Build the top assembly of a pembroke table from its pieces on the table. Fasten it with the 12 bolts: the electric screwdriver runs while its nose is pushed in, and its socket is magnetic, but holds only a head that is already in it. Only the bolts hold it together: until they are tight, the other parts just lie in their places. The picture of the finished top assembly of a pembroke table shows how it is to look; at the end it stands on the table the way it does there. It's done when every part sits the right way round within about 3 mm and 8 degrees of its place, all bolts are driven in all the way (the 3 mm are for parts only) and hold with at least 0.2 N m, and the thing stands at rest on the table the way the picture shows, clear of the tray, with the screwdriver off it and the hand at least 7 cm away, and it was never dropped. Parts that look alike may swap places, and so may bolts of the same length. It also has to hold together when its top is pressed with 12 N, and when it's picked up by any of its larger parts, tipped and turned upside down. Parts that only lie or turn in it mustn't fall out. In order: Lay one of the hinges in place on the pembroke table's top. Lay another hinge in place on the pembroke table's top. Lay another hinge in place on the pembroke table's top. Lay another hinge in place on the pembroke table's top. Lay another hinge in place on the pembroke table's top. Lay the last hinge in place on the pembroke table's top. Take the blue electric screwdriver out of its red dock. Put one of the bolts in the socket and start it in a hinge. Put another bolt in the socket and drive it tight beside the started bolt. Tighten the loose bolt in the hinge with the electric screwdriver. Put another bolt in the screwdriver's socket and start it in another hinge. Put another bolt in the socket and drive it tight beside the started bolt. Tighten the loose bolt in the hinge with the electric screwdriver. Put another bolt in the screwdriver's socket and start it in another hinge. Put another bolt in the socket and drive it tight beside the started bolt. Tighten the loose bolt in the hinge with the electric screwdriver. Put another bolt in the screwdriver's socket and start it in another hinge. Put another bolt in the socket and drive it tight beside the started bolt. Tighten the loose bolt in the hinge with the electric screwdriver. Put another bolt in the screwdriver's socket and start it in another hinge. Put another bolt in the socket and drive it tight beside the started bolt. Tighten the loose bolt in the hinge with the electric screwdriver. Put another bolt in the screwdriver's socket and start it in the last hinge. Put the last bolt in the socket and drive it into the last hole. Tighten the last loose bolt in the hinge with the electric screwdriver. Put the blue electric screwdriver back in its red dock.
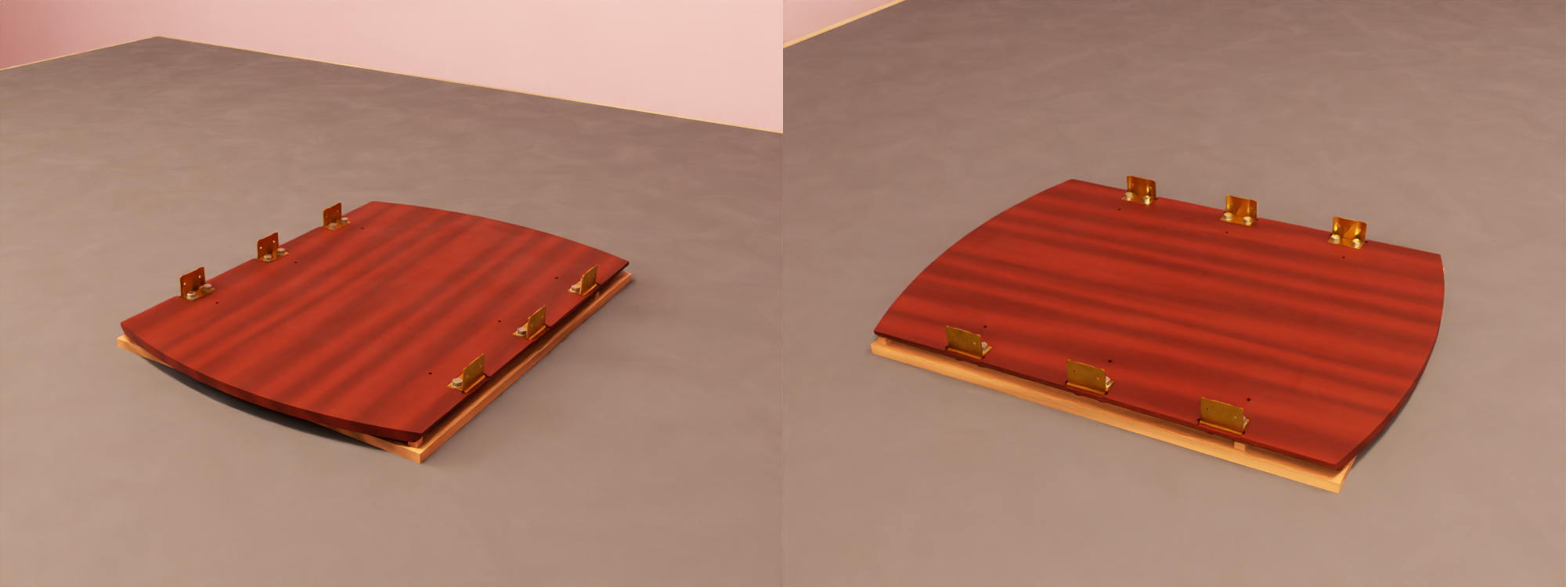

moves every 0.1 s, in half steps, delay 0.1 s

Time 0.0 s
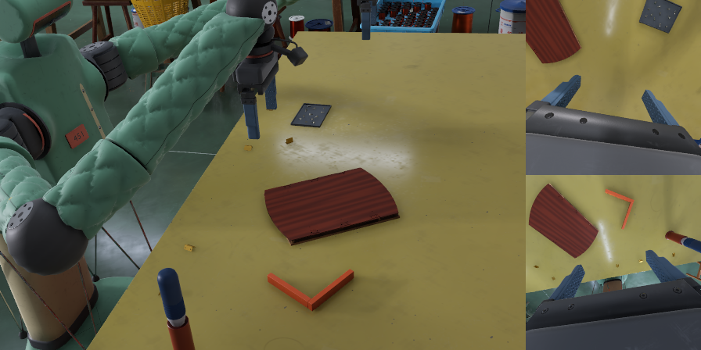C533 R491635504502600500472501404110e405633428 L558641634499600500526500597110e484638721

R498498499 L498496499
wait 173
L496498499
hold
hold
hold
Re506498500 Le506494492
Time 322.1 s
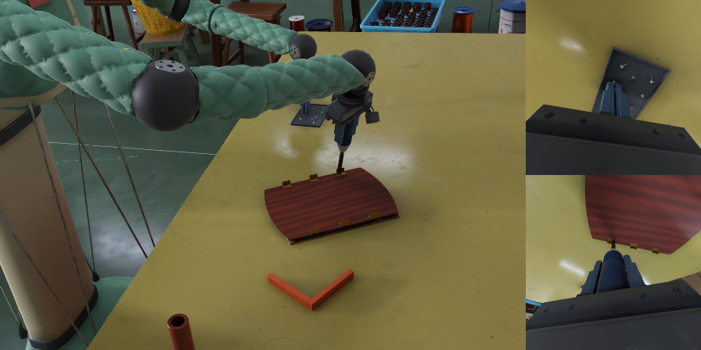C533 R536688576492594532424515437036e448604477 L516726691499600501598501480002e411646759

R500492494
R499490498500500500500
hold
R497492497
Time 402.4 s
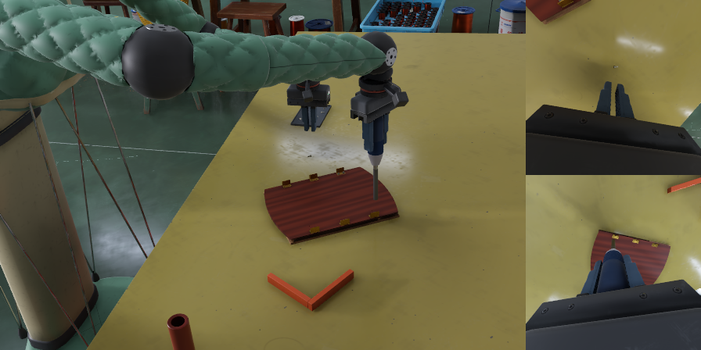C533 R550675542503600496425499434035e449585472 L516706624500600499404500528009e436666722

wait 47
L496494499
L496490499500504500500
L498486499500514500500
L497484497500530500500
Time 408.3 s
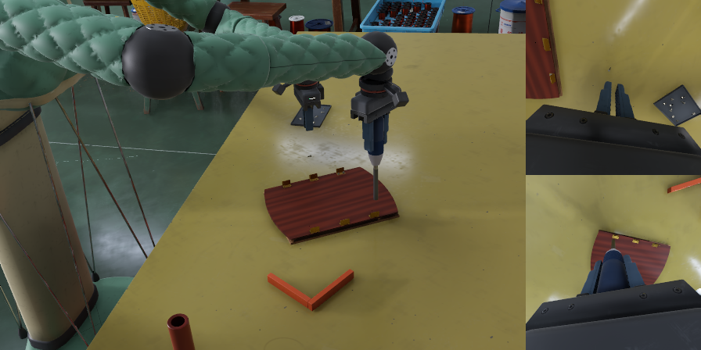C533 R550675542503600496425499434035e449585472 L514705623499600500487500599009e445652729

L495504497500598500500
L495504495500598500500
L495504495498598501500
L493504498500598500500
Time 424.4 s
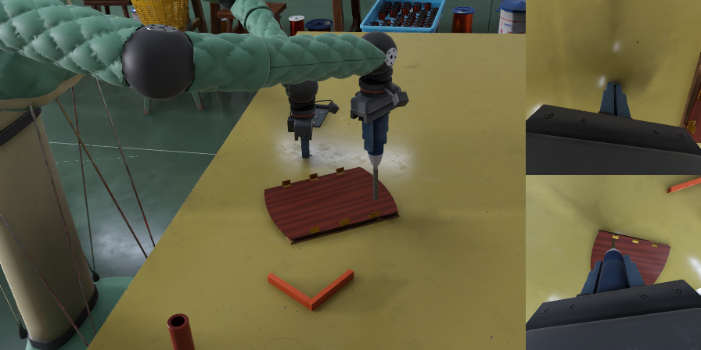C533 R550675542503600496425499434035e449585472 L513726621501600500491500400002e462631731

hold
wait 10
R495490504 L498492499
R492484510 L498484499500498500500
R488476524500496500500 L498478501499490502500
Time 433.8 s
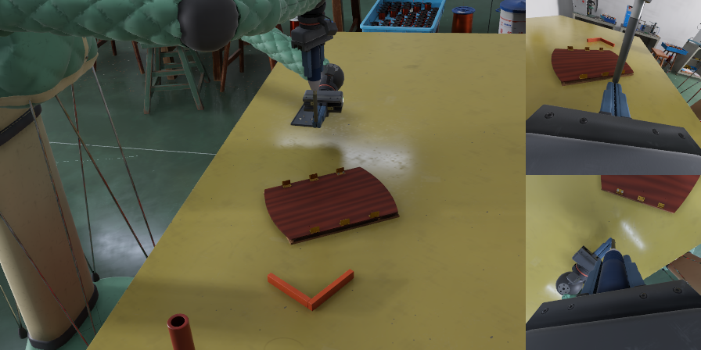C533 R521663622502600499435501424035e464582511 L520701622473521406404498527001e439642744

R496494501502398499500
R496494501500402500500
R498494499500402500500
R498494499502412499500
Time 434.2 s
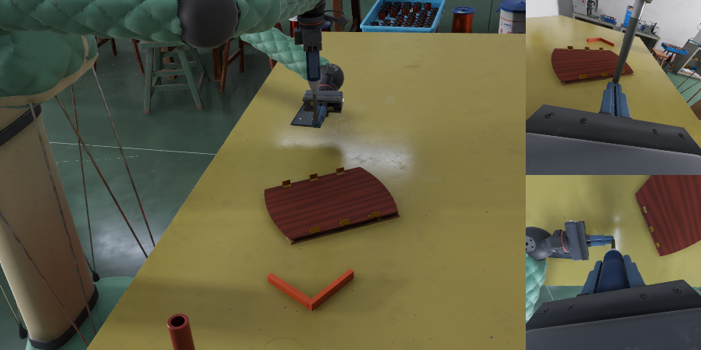C533 R522663623502600501505501400035e465581511 L520701622473521406404498527001e438642744

R498494499502464499500
R496494499500516500500
R496494499500526500500
hold
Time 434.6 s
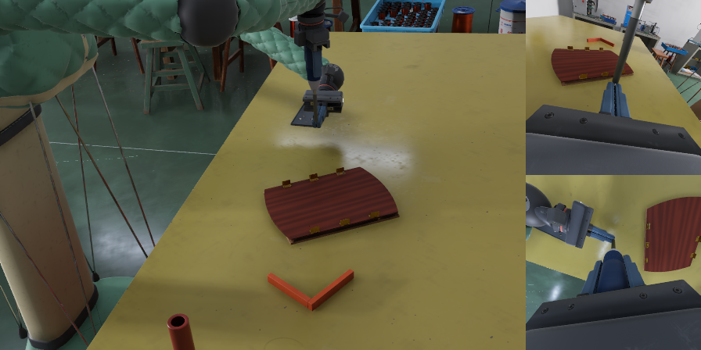C533 R522663623502600501534501406035e465580511 L520701622473521406404498527001e439642744

R498494499
hold
hold
hold
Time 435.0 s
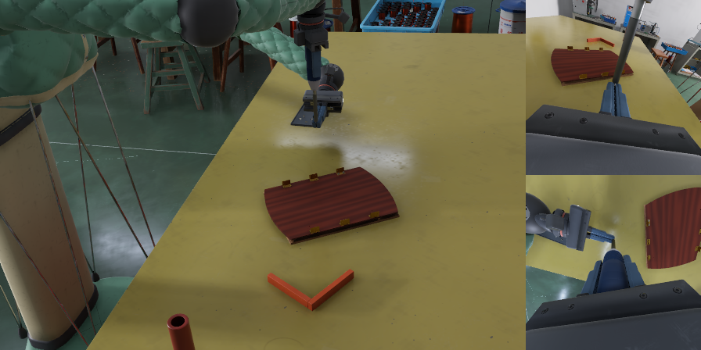C533 R522663623502600501529501404035e465580511 L520701622473521406404498527001e439642744

hold
hold
hold
hold
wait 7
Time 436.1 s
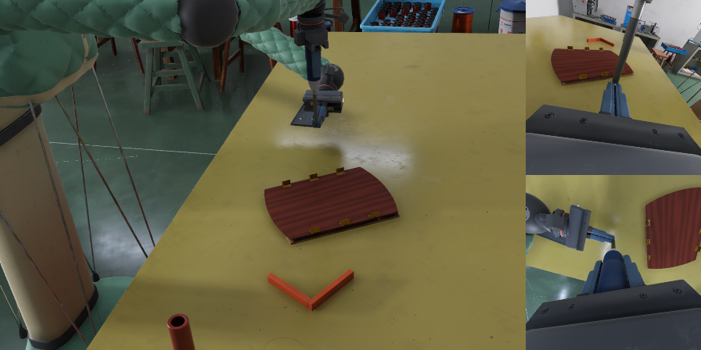C533 R522663623502600501529501404035e465580511 L520701622473521406404498527001e439642744

hold
hold
hold
hold
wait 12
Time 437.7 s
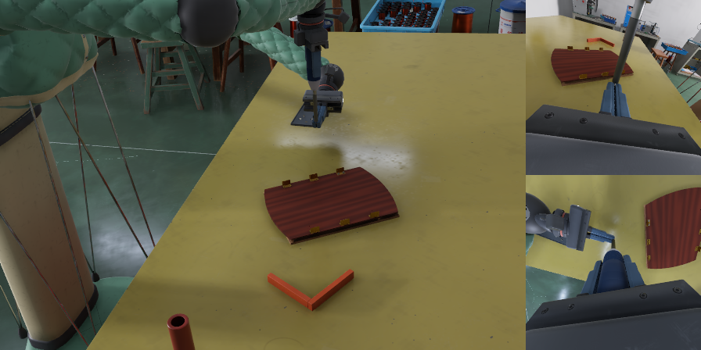C533 R522663623502600501529501404035e465580511 L520701622473521406404498527001e439642744

hold
hold
hold
hold
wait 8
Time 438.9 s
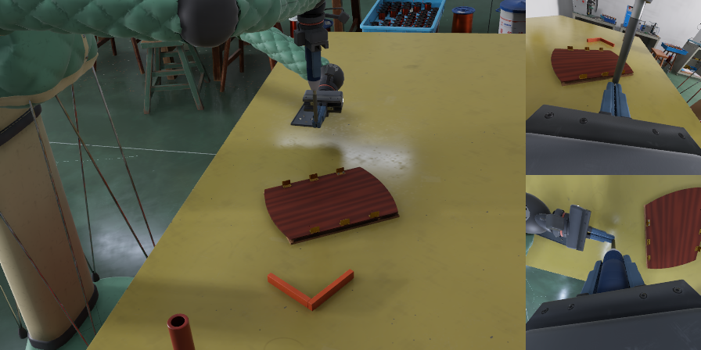C533 R522663623502600501529501404035e465580511 L520701622473521406404498527001e439642744

hold
hold
hold
hold
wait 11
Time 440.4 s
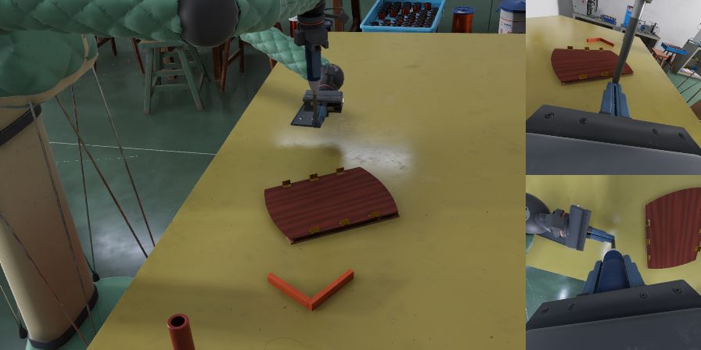C533 R522663623502600501529501404035e465580511 L520701622473521406404498527001e439642744

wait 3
L498498499500500500515
L498498499500500500509
hold
hold
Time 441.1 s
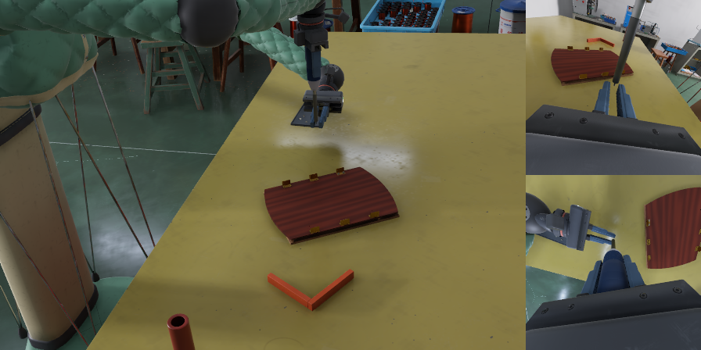C533 R522663623502600501529501404035e465580511 L520701622473521406404497527016e439642744

hold
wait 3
R496494495 L498496501
R499492488500504500500 L500496506
R503492474500508500500 L500498516506500500500e512492497
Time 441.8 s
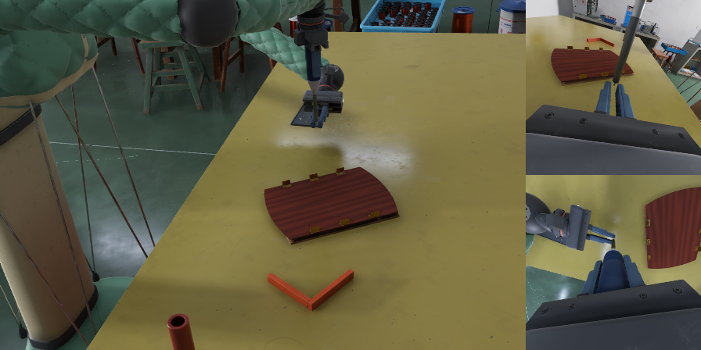C533 R522662623502600501529501404035e465580511 L520701622473521406404497527010e439642744

R508494454500514500500 L500498529515498500500
R515496436499524498500 L497496542527496501500
R523498419499532498500 L492498552540496501500
R529500409498536501500 L490498561549494503500
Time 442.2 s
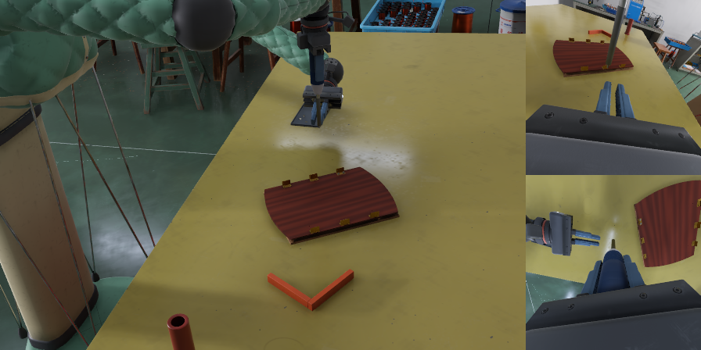C533 R524662614502600501519501402035e463580504 L521701628475531408403494525010e439636749

R532502404498540501500 L490500567554490502500
R532506406499540498500 L490504569558486500500
R533508404499542498500 L489508572562484499500
R533510404499542498500 L489510572560484500500
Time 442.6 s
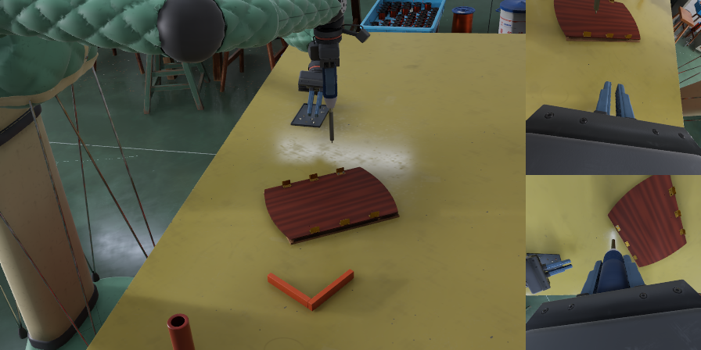C533 R531664594502600500490500400035e459580492 L519703642480563425402485514010e439618759

R532510404498540499500 L489514572560484498500
R533512402498540499500 L488518576561482496500
R533514404499540498500 L488520576558480492500
R534516405499540498500 L489520572556480491500e513486496
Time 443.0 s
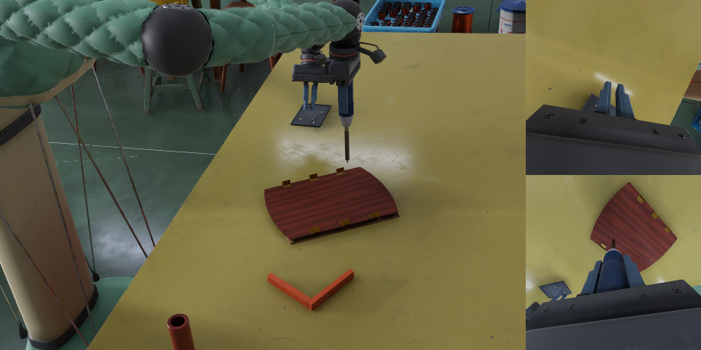C533 R539667573503600498461499408035e455582482 L517707658489590458401485494010e439607764

R532518406499540498500 L488518563549482491500
R531520408499538498500 L492516552542484493500
R526526420499532498500e496518499 L491512536529488494500
R522530436498526499500 L494508522520494497500
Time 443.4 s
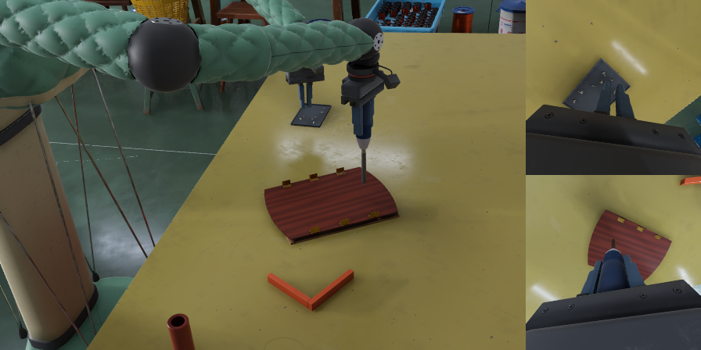C533 R546672553503600497436500423035e451585475 L516712672498600490403496477010e440603765

R514530455498518499500
R505528474499510498500
R500516485
R498506494500502500500
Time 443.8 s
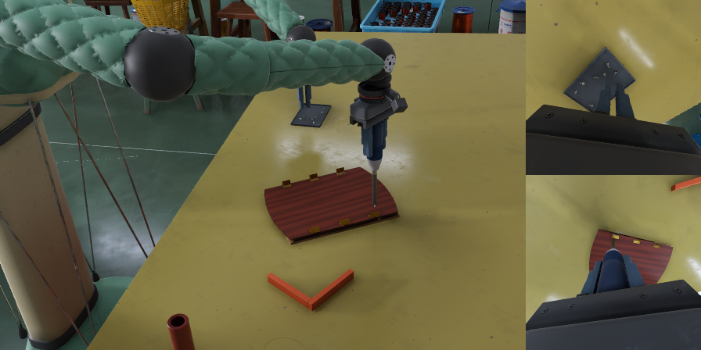C533 R550680543503600496425499434035e449587473 L515714675500600499403500474010e440603764

R498500499
hold
hold
hold
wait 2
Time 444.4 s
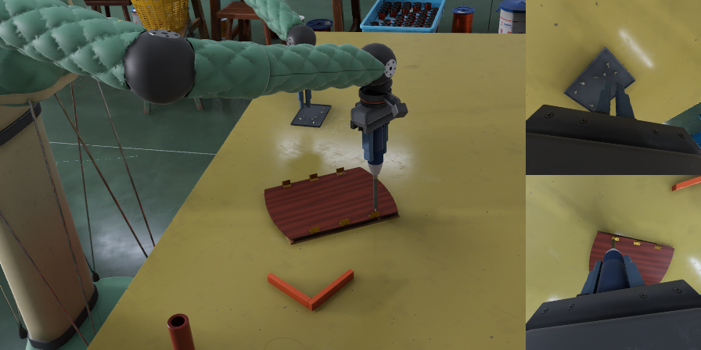C533 R550682542503600496425499434035e449588474 L515714675500600499403499474010e441603764

hold
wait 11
R497498497
R497502497
R499504496
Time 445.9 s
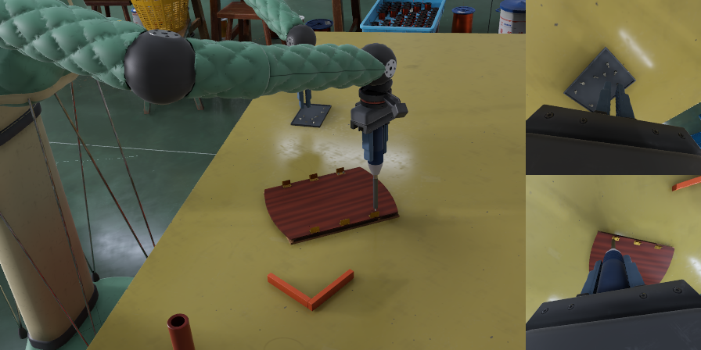C533 R550682542503600496425499434035e449588474 L515713675500600499403499474010e441603764

R499502496
R497502497
hold
R496498499
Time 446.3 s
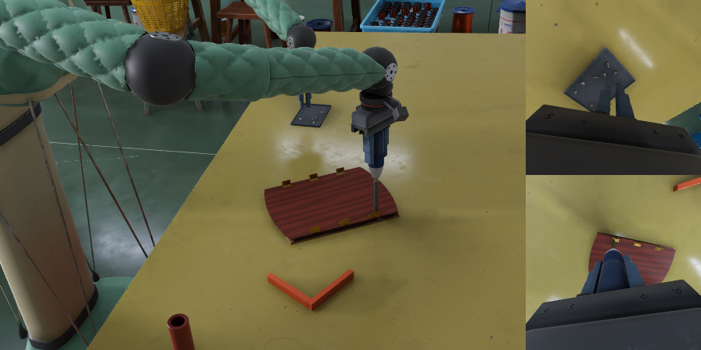C533 R550684542503600496425499434035e449589474 L515714675500600499403499474010e441603764

R498496499
R498498499
R498494499
hold
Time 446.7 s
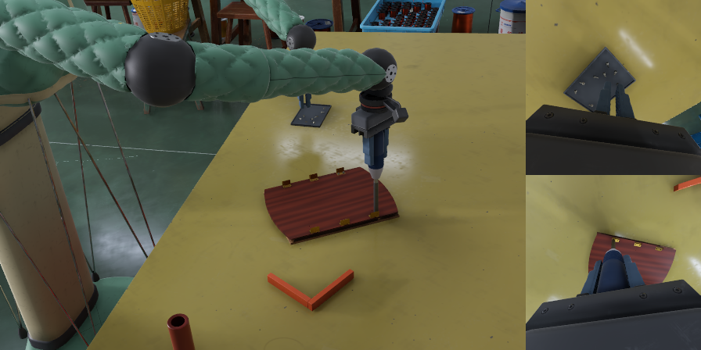C533 R550684542503600496425499434035e449590474 L515713675500600499403499474010e441603764

hold
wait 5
R498496499
R499496498
R498498499
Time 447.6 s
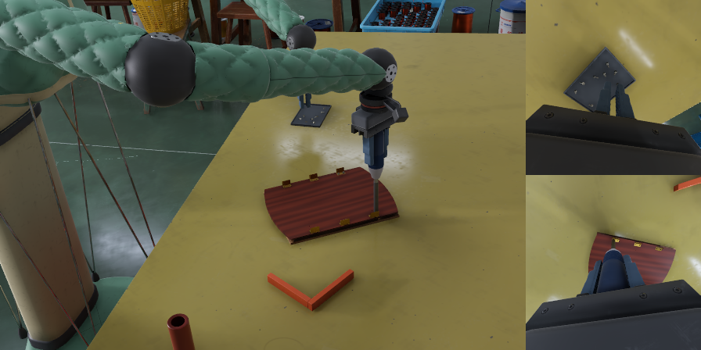C533 R550684542503600496425499434035e449590474 L515713675500600499403499474010e441603764

hold
hold
R498496499
R498498499
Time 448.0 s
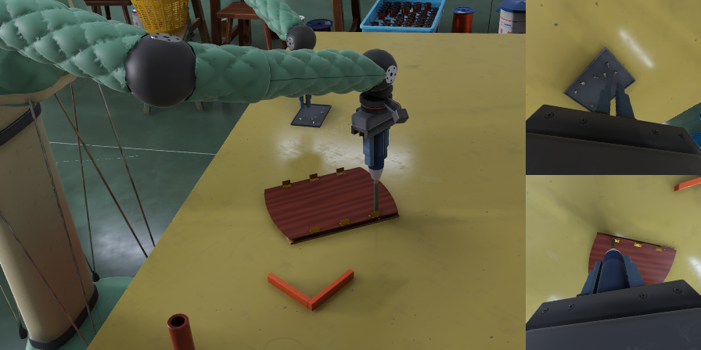C533 R550684542503600496425499434035e449590474 L515714675500600499403499474010e441603764

R497498497
R497496497
R496496499
hold
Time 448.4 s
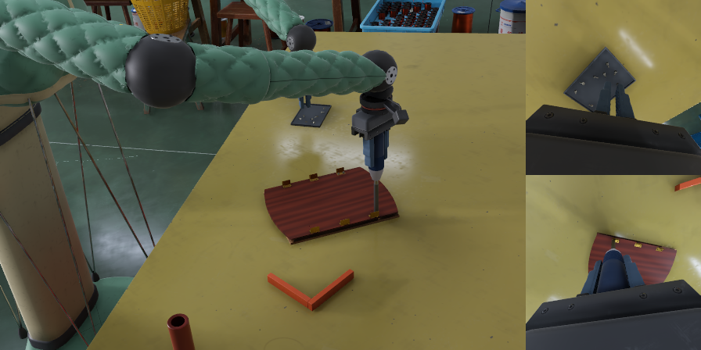C533 R550685541503600496425499434035e449590474 L515714675500600499403499474010e441603764

R498496499
hold
hold
hold
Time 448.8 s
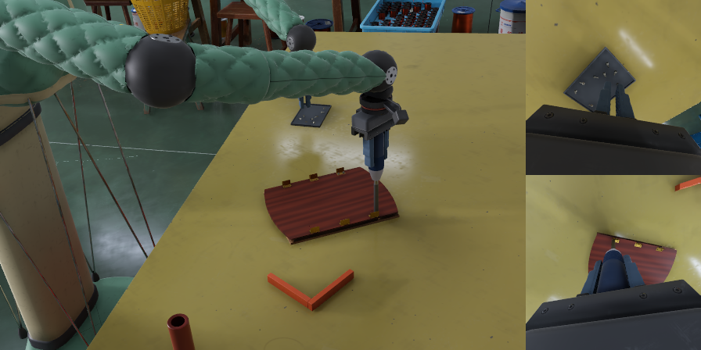C533 R550685542503600496425499434035e449590474 L515713675500600499403499474010e441603764

hold
Re502528516
hold
hold
hold
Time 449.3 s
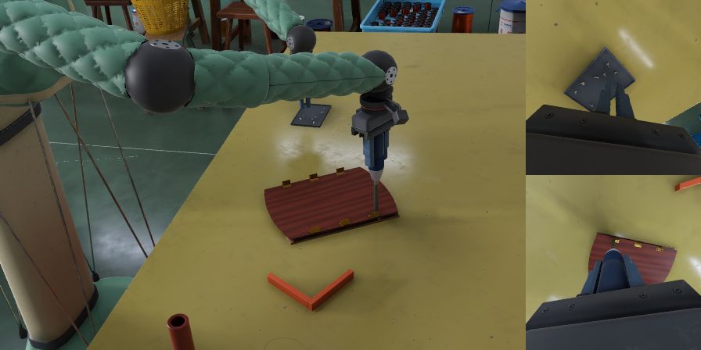C533 R550685541503600496425499434035e448593474 L515714675500600499403499474010e441603764

hold
hold
hold
hold
hold
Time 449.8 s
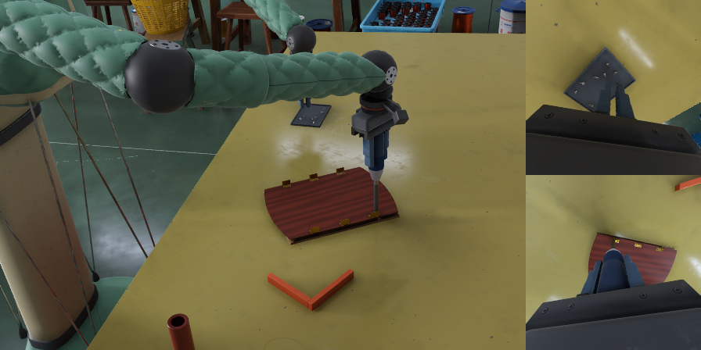C533 R550685542503600496425499434035e448593474 L515713675500600499403499474010e441603764

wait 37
R498498499 L497500497500502500500
R498502499 L498506494500504500500
R498506499 L500518492500510500500
R496510499 L499530488500514500500
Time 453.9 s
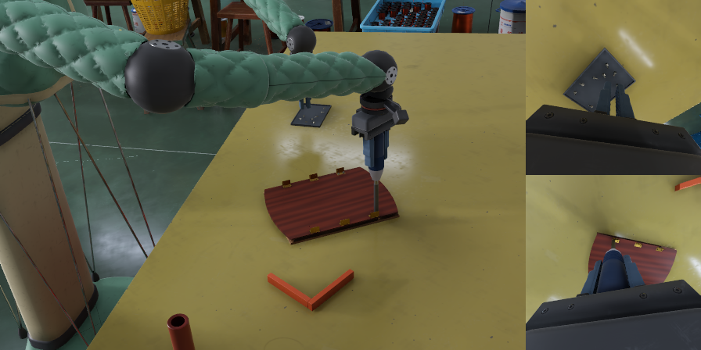C533 R550685542503600496425499434035e448593474 L515714674500600499403499476010e441604763

R498510499 L498534486500516500500
L499532488500512500500
L500524494502508499500
L498516494
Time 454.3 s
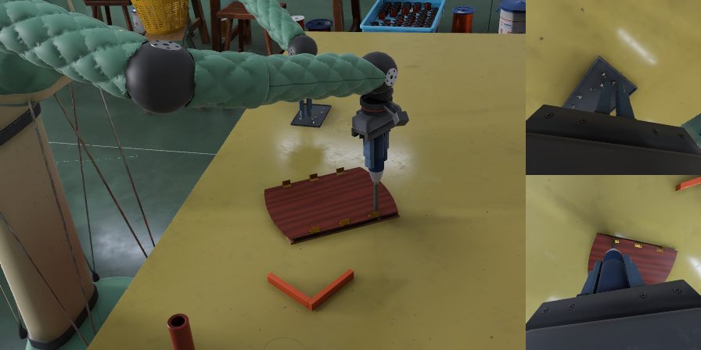C533 R550686542502600496425499434035e449593475 L515722672499600498401499486010e443608760

R495506497501500498500 L497510497499502498500
L498504499
R496502499 L498502501500500500490
R498498499
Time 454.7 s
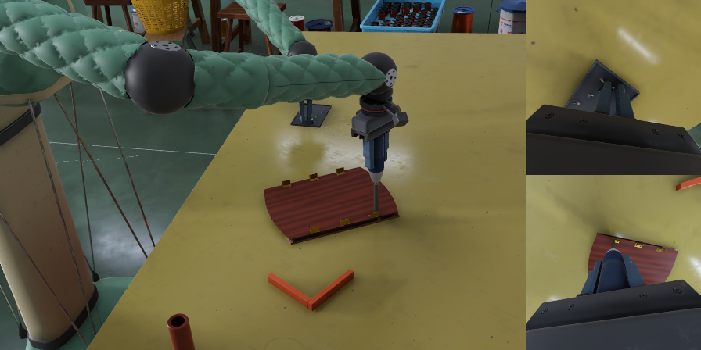C533 R550686541503600496425499434035e448593474 L515725672500600499401500488010e443610760

R498494499
R498494499
R496494501 L498496499
hold
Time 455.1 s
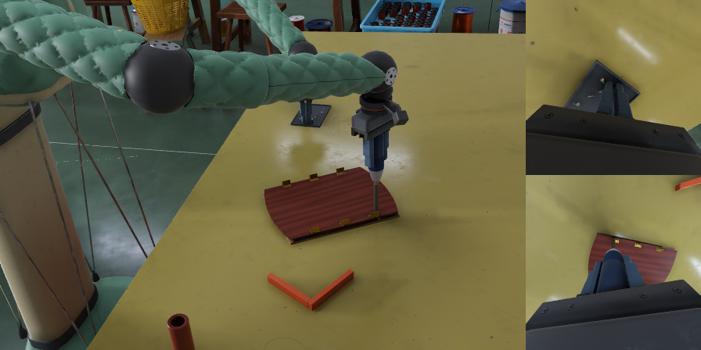C533 R550685541503600496425499434035e448593474 L515725672499600499401499488006e443610759

L498494501
R498496499 L498488501
L502484506
L507486517
